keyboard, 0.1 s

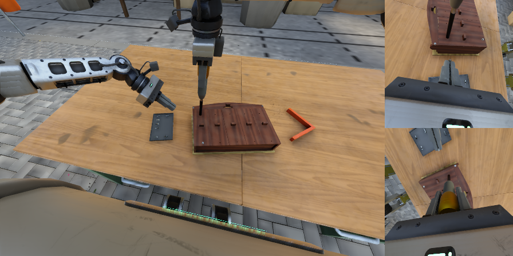R 32 238 354, 0 100 0, 15 0 99, 34. L -80 364 361, 72 67 -15, -20 0 -98, 2. Base. Head 11 55. Camera 1229, 0 82 58, 100 0 0

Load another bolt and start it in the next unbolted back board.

R> r3 x9 L> x2
